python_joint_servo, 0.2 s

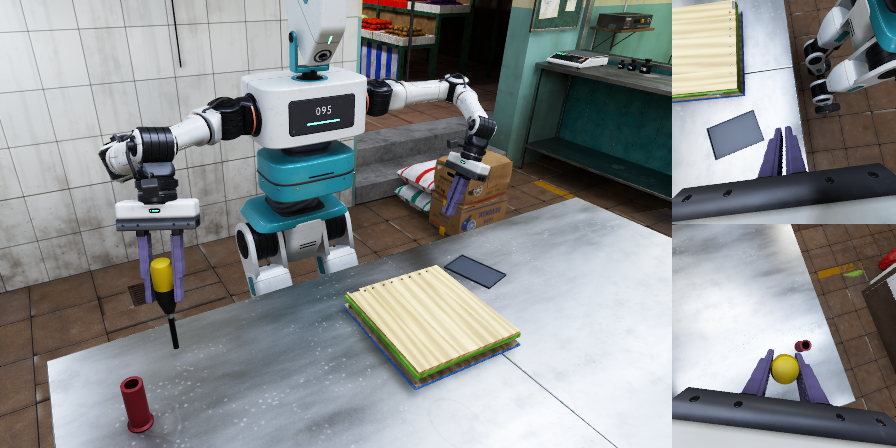R joints 78 67 -54 78 69 -97 31, 539 -540 1029, 29 -14 -95, -44 -90 0, 37. L joints 77 92 -86 121 -77 72 -64, 330 333 889, 1 -34 -94, -100 0 -1, 6. Torso joints 352. Base. Camera 1297 -651 1555, -75 46 -47, 51 86 2
right.servo_j([1.357, 1.170, -0.942, 1.365, 1.210, -1.692, 0.539])
right.gripper.move(0.037)
left.servo_j([1.335, 1.598, -1.495, 2.113, -1.337, 1.262, -1.117])
left.gripper.move(0.006)
torso.move(0.352)
base.move(0.000, 0.000, 0.000)

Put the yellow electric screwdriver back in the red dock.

right.servo_j([1.400, 1.133, -0.947, 1.190, 1.140, -1.679, 0.495])
right.gripper.move(0.027)
left.servo_j([1.332, 1.597, -1.498, 2.111, -1.339, 1.257, -1.120])
left.gripper.move(0.008)
torso.move(0.354)
